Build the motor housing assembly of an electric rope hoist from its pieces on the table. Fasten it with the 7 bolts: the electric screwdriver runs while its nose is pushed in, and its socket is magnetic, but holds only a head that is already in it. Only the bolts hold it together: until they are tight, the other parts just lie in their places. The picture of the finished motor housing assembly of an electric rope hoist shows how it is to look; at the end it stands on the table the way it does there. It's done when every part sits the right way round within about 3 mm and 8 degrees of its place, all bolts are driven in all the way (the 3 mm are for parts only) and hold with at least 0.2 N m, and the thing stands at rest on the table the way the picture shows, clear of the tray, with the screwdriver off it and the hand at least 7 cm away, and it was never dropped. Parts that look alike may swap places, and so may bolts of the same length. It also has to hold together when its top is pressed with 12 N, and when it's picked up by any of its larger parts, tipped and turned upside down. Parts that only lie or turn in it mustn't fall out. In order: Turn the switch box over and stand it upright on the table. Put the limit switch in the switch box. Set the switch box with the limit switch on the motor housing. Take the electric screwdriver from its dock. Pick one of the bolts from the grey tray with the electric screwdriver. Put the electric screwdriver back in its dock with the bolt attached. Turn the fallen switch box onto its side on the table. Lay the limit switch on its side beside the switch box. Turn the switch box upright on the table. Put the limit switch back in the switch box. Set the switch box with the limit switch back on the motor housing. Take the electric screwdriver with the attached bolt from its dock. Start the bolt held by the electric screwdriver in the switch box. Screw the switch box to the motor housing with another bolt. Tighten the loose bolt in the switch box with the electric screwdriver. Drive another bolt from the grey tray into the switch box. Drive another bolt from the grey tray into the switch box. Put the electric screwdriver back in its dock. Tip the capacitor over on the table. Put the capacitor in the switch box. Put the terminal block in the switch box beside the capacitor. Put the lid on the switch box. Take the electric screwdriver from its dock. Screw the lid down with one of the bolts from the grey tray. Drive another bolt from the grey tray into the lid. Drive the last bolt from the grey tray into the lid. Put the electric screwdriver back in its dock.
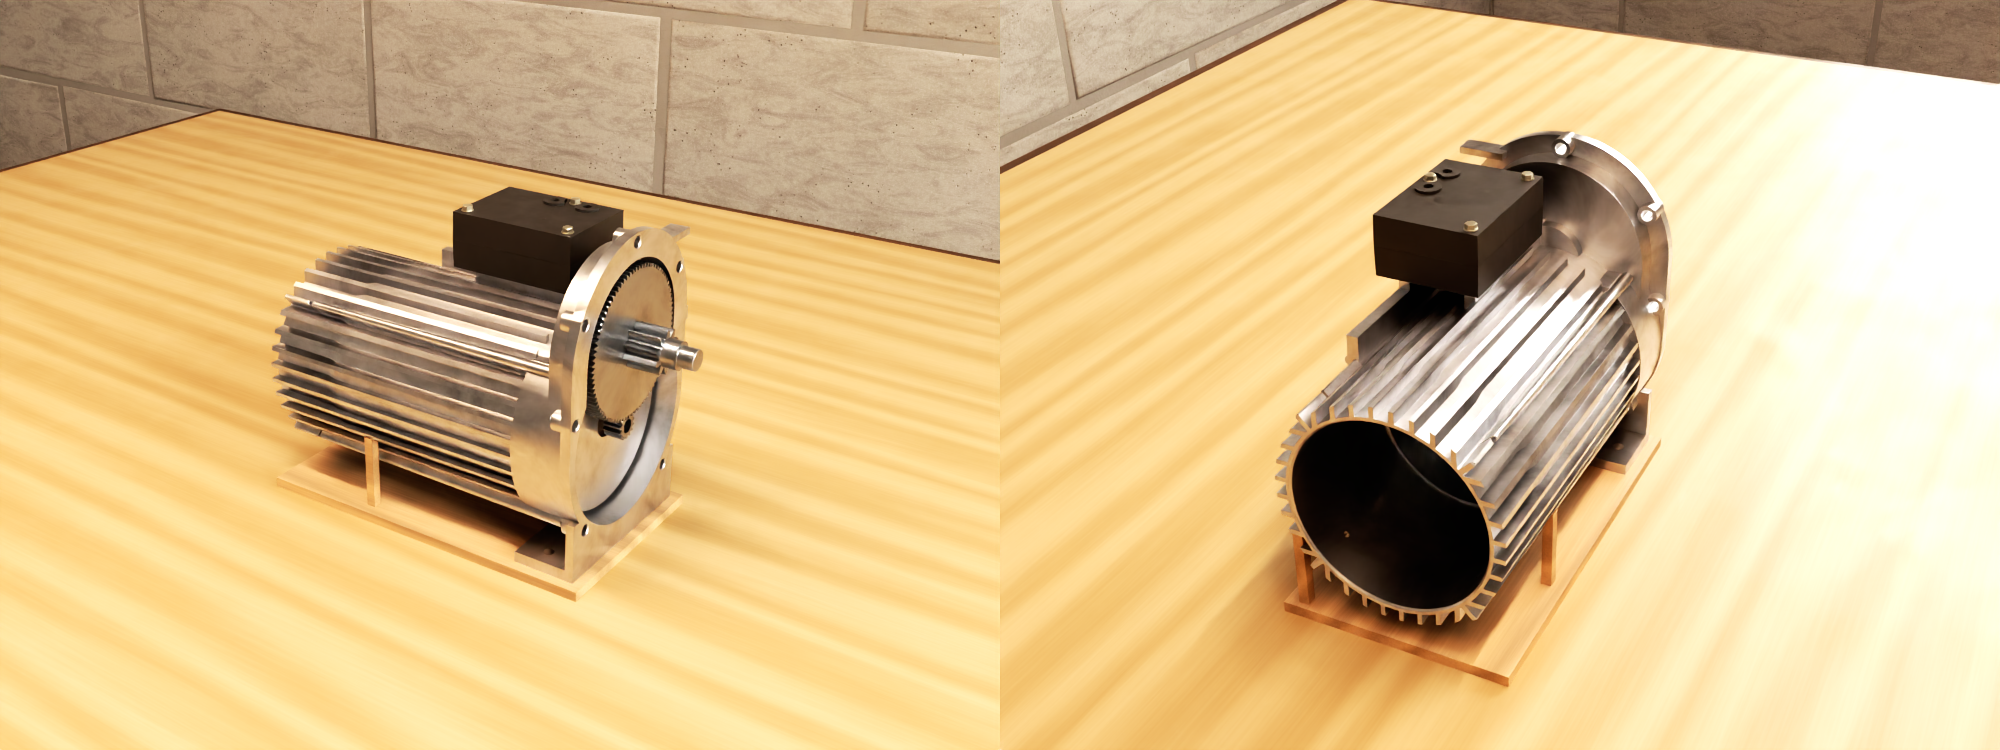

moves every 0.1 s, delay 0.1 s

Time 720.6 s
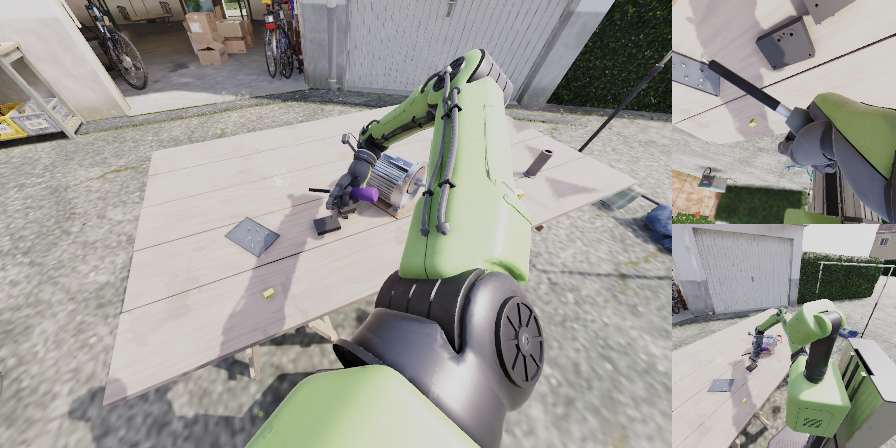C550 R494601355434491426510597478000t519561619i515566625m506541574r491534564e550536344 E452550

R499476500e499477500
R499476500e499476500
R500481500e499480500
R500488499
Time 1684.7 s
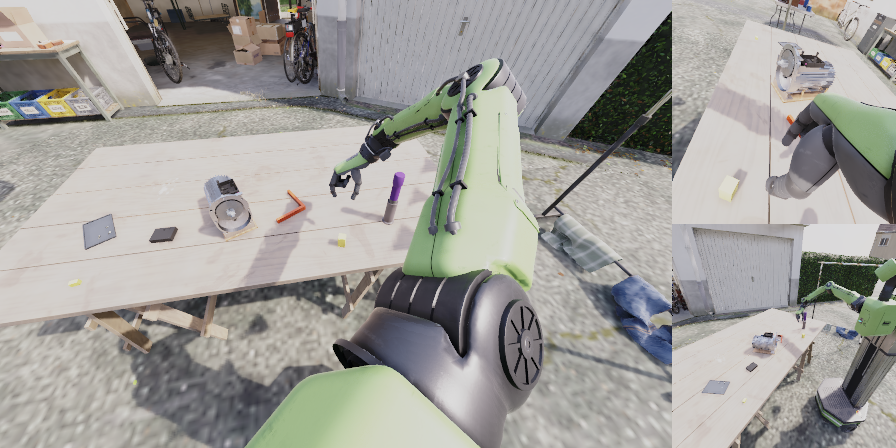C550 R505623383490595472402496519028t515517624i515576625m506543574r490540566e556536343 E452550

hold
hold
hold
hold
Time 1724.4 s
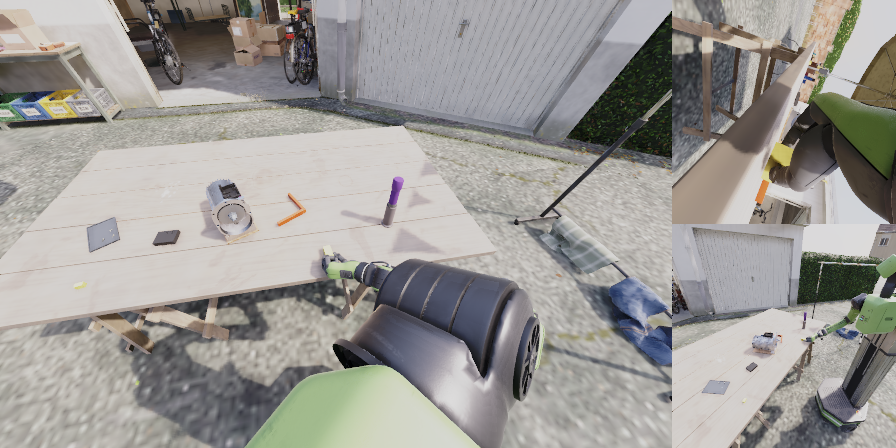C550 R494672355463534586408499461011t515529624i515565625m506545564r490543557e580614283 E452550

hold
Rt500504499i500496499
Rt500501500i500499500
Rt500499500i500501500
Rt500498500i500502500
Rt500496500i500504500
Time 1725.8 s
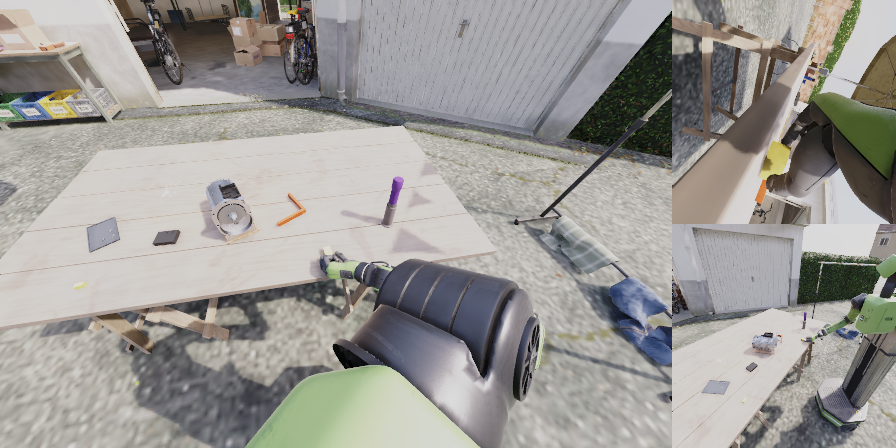C550 R494672355463534586408499461025t515519624i515574625m506544574r490540566e580614283 E452550

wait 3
R500498500
R500491500e500491500
R500482500e499482499
R500476499e499476498
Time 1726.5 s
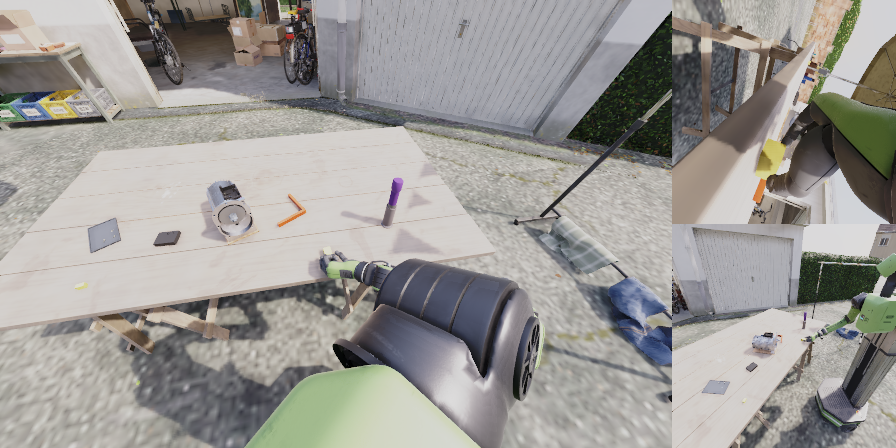C550 R494672355463534586408499461025t515519624i515574625m506544574r490540566e580615283 E452550

R500475499e499475499
R501478500e499478499
R501485500e498484498
R500493500
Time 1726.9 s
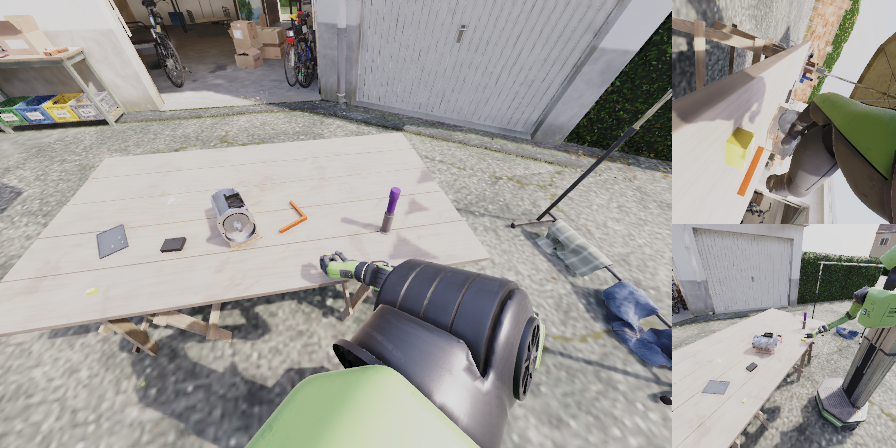C550 R494672355463534586408499460025t515519624i515574625m506544574r490540566e580615284 E452550

hold
hold
hold
hold
hold
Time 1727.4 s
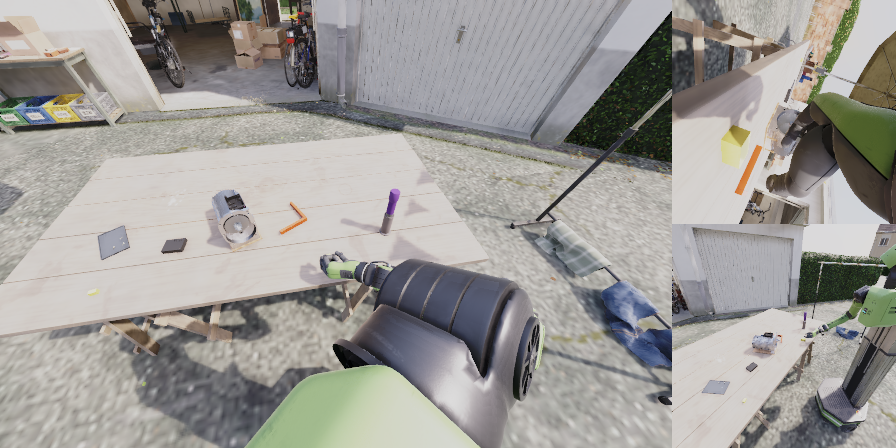C550 R494672355463534586408499461025t515519624i515574625m506544574r490540566e580614284 E452550

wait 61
Rt500498501i500503501m500500503
Rt500490501i501513501m499501516
Rt500479501i502521501m498519539
Rt500474498i506524498m500552545
Rt500480497i505516497m499554531
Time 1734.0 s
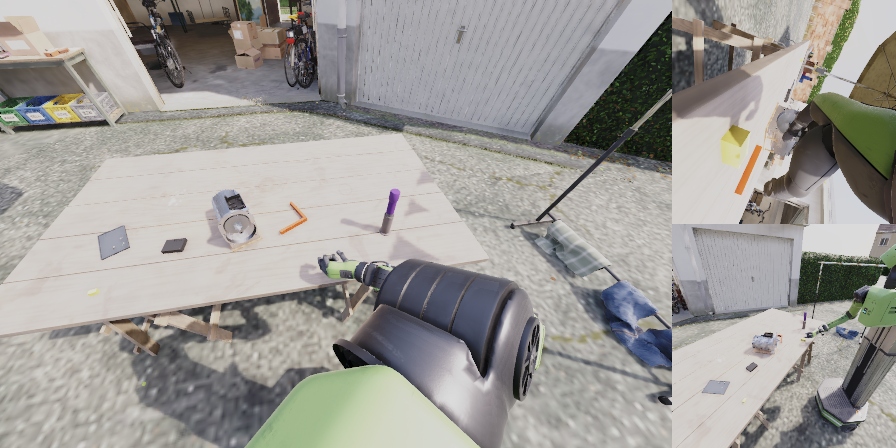C550 R494672355463534586408499461044t515508626i516589627m505546595r490540566e580614284 E452550

Ri506508498m502538510
Rm501518500
hold
Rt500499500
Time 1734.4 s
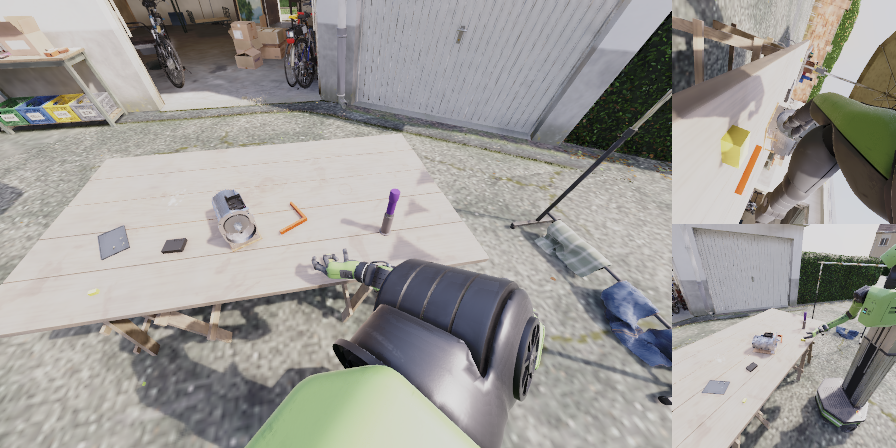C550 R494672355463534586408499461096t515489623i523604625m506603626r490540566e580614284 E452550

hold
R502499501499500500500t500513501i500492501m500493500
R505497503497499500500t500512502i500488501m500488500
R508494507495498501500t500512500i500487500m500488500
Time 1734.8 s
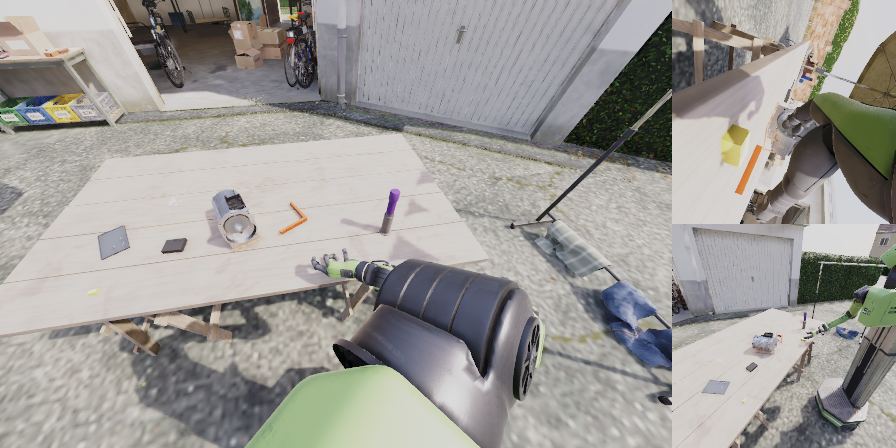C550 R494672355462535586408499460090t515495624i524600626m506602625r490540566e580613284 E452550

R511491510492497501500t500511500i500489500m500488500
R512489512491497500500t500511500i500488500m500488500
R510487512490497500500t500513500i500488500m500488500
R509487511489497500500t500501500i500499500m500496500
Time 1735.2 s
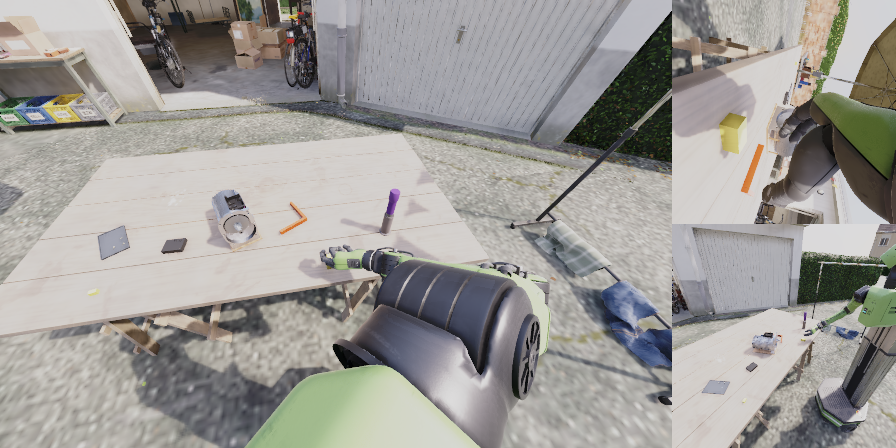C550 R499668359458545579410493457060t515509625i524583626m506585625r490540566e585605293 E452550

R508487510489497499500t500509499i500497500m500496499r500500499
R506487509490497498500t501521497i499490499m500490498r500500497
R504486508490498498500t503534491i498482497m500484496
R503487507489498498500t503530491i499482497m500483496r500500497
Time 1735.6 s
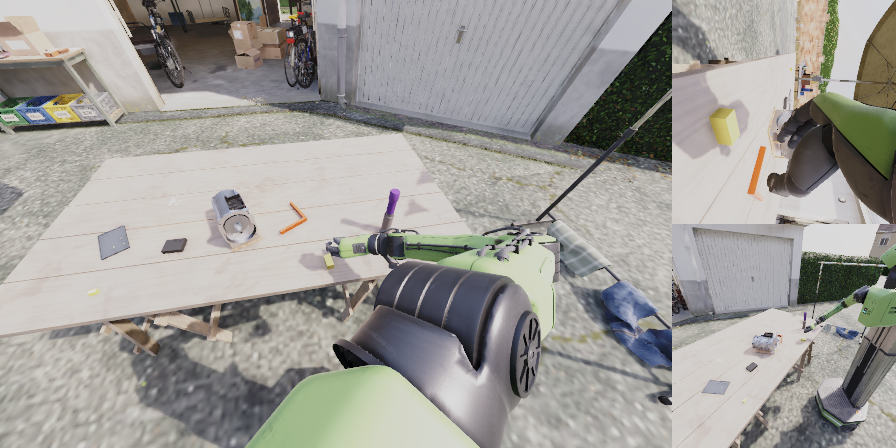C550 R502663363456559568412487454032t516527623i523574625m506575624r490540564e588592305 E452550

R502487506488498497500t499484503i501506501m500505502r500500503
R501487505488498496500
R499487504488498496500
R498487503488499496500
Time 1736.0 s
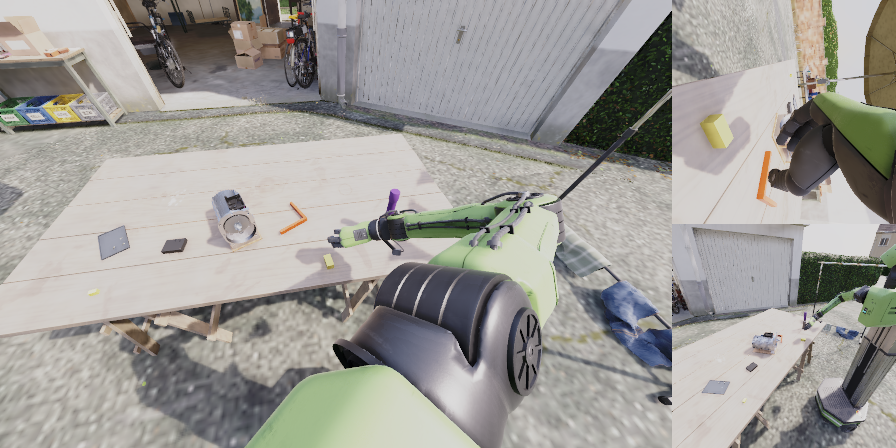C550 R503657365457572554413483454038t515522624i524575625m506575625r490540566e586578317 E452550

R497487502488499495500
R496487501488499495500
R495488500488499494500
R494488500489500493500
